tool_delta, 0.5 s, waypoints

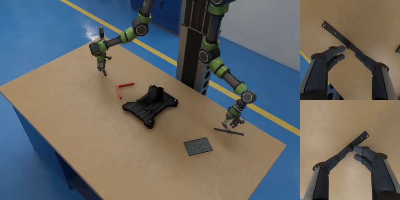R -338 1297 1618, 0 100 0, -25 0 -97, 19, tips 0 -19 146, 12 17 146, -12 17 146. L 508 1280 1049, 1 100 0, -93 0 -37, 24, tips 0 21 145, 12 -20 146, -12 -20 147. Base. Camera 1330, 1 71 70, 100 -2 0

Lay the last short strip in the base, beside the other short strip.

R500500515500500500501t500499500i500501500m500501500 L500500500500500500499t500500500i500500500m500500500 B500500500
